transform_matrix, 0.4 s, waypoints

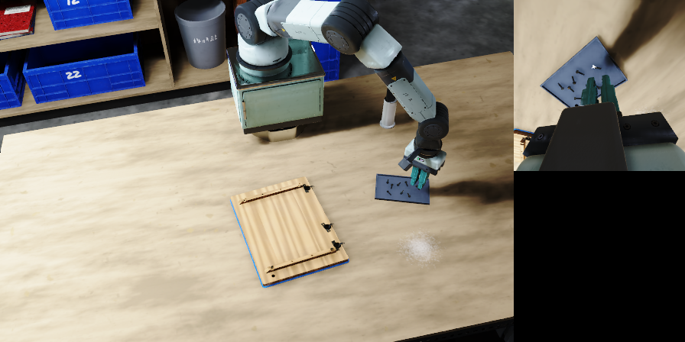R 398 313 48, -4 0 -100, 76 65 -3, 11. Camera 1352 -247 1173, -70 9 -71, 18 98 -6
matrix: -0.652 0.758 -0.038 0.398 0.758 0.652 -0.001 0.313 0.024 -0.029 -0.999 0.048; gripper: 0.011

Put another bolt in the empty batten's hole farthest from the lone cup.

matrix: -0.932 0.357 -0.053 0.395 0.358 0.934 0.002 0.313 0.051 -0.017 -0.999 0.045
